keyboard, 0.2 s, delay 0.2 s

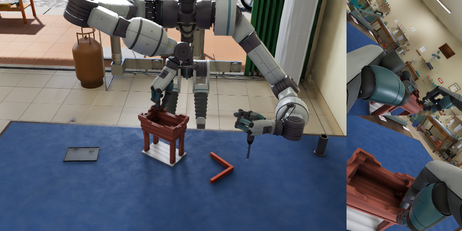R -52 835 1345, -8 100 -4, -70 -8 -71, 0, tips 21 45 153, 25 72 155, 8 56 79. L 252 818 1234, -82 -4 58, 57 7 82, 0, tips 47 -80 126, 30 -53 80, 8 -50 80. Base. Camera 1803, 0 55 83, 100 0 0

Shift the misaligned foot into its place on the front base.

R> z8 thumb 0 -5 0 index 0 5 0 middle 0 -2 5 L> middle -1 -1 0
